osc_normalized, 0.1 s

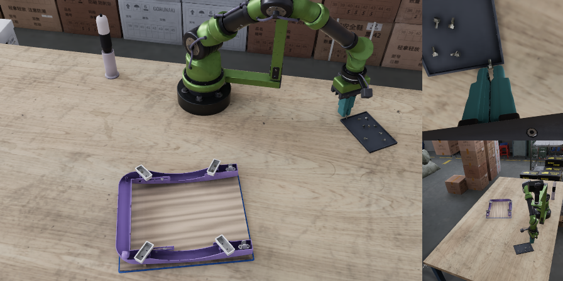R 10 434 28, 3 2 -100, 55 -83 0, 6. Camera 1114 230 961, -69 -13 -71, -18 98 0

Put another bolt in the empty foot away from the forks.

[0.046, -0.021, 0.076, -0.009, 0.012, -0.039, 0.87]
